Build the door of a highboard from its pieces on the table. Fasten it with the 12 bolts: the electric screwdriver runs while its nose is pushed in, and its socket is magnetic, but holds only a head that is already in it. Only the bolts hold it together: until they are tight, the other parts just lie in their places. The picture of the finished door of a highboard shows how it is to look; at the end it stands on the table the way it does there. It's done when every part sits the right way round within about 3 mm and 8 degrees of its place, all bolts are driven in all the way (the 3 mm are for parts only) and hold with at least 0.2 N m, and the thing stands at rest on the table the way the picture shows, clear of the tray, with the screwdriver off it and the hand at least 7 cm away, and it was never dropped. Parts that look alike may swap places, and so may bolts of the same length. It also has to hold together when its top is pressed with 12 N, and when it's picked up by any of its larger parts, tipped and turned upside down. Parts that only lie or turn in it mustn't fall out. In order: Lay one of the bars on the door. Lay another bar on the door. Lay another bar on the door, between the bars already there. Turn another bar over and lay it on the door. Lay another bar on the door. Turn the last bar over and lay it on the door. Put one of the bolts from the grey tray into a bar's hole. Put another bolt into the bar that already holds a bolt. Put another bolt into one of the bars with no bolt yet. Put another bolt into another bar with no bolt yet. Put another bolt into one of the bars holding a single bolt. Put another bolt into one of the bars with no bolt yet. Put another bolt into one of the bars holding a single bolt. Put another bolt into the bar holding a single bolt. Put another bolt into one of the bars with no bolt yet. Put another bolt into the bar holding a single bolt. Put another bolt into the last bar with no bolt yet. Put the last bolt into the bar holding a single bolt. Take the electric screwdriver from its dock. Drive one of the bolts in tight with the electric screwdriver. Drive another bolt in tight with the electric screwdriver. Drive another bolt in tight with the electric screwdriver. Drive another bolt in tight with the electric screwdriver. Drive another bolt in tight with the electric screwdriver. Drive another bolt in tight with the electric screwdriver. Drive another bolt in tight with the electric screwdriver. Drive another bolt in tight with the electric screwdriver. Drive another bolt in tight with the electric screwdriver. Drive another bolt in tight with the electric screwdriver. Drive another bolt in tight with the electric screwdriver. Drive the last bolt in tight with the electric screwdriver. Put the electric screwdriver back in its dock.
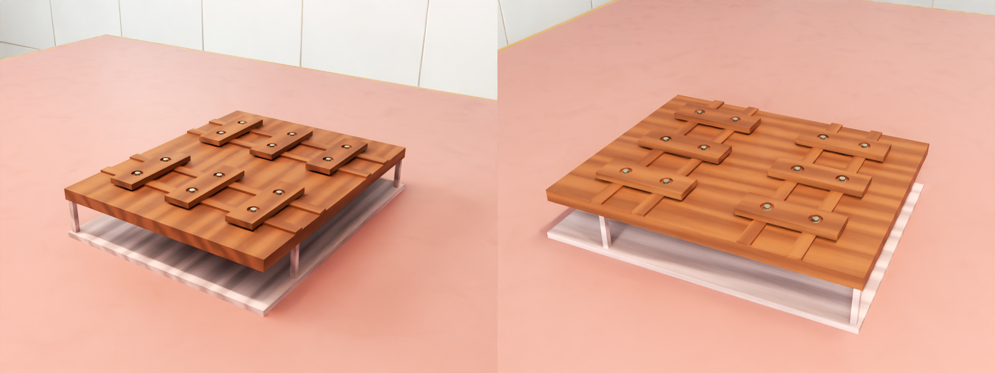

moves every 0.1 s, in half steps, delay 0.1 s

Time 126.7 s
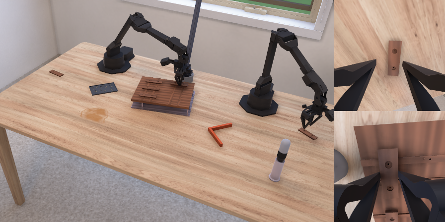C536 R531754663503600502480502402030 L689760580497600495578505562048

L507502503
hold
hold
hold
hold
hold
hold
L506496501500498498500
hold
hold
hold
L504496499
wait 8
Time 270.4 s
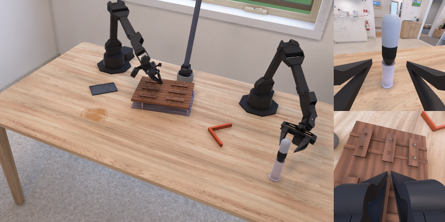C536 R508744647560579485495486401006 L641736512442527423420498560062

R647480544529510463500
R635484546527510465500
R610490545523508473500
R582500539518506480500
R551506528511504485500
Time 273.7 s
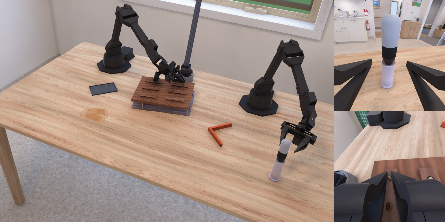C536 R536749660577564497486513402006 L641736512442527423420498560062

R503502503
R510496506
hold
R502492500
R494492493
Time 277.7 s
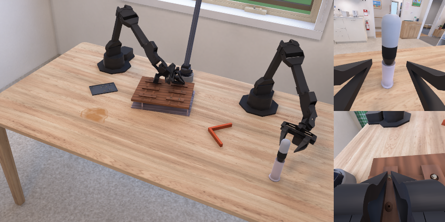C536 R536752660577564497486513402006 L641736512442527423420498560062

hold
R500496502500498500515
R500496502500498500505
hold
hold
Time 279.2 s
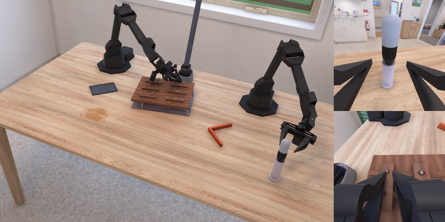C536 R532748659574567497489507401011 L641736512442527423420498560062

R360466457462480531505
R357470464461478535500
R352472471461476537500
R353474481463476539497
R351478492463474539500
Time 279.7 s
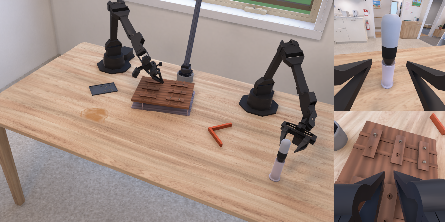C536 R506745651559580489503484401016 L641736512442527423420498560062

R349486502466474542500
R349496511467472544500
R354504516469472544500
R359510521471470545500
R364516524473470545500
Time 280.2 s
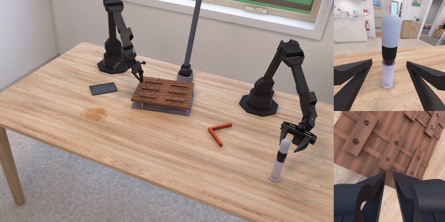C536 R474747651534592480532468411013 L641736512442527423420498560062

R364520532475468546500
R362526543478466550500
R364530552481464551500
R374532560483464551500
R389534565484466549500
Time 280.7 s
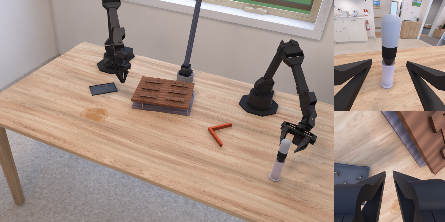C536 R448753659509596472561473426013 L641736512442527423420498560062

R402532565488468546500
R419532559493470541500
R436532545495476532500
R453532531497484523500
R470530515
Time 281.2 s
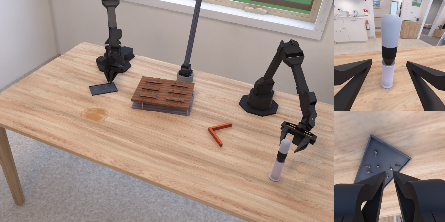C536 R429762672487593467582491443013 L641736512442527423420498560062

R482526504
R490522500
hold
R494506499
hold
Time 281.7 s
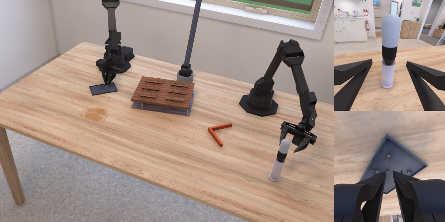C536 R426767673483592465584495446013 L641736512442527423420498560062

hold
hold
hold
hold
hold
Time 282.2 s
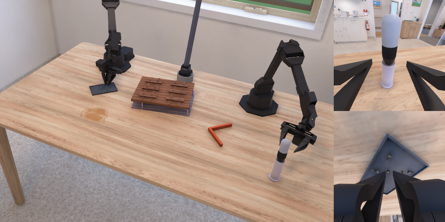C536 R426767673483592465584495446013 L641736512442527423420498560062

hold
hold
hold
hold
hold
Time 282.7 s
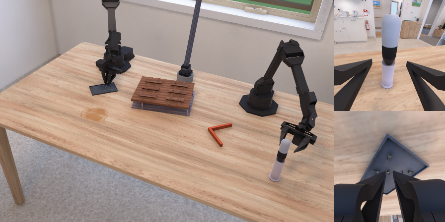C536 R426767673483592465584495446013 L641736512442527423420498560062

hold
hold
hold
hold
hold
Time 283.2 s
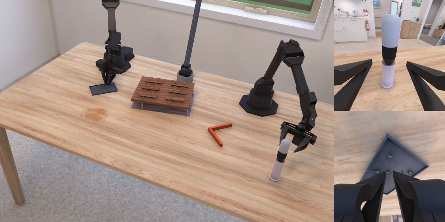C536 R426767673483592465584495446013 L641736512442527423420498560062

hold
hold
hold
hold
hold
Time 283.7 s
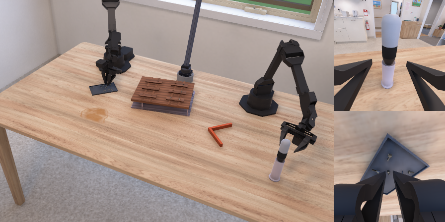C536 R426767674483592465584495446013 L641736512442527423420498560062

R498500498
R496506499
R496514499
R494518501
R494518501
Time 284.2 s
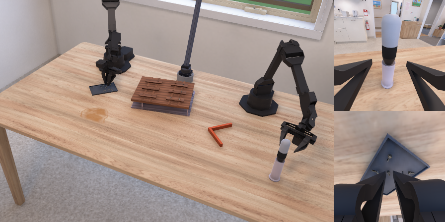C536 R426768673483592465584495446013 L641736512442527423420498560062

hold
hold
hold
hold
hold
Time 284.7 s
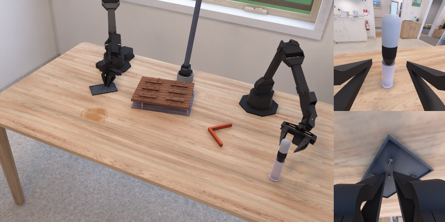C536 R425770673483592465584495446013 L641736512442527423420498560062

hold
hold
hold
hold
hold
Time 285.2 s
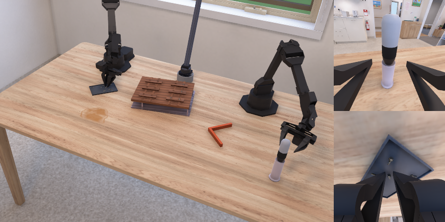C536 R425770673483592465584495447013 L641736512442527423420498560062

hold
hold
hold
hold
R496502501500502500487
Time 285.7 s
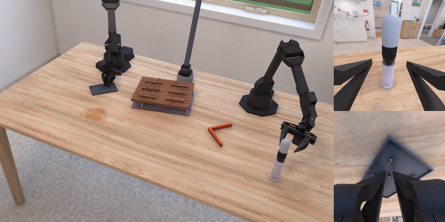C536 R425770673483592465584495447013 L641736512442527423420498560062

hold
hold
hold
hold
hold
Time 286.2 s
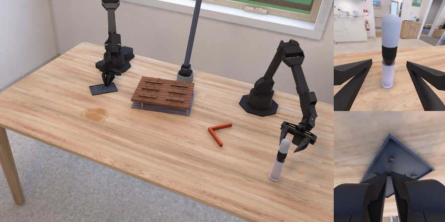C536 R425770673483592465584495446006 L641736512442527423420498560062

hold
hold
hold
hold
hold
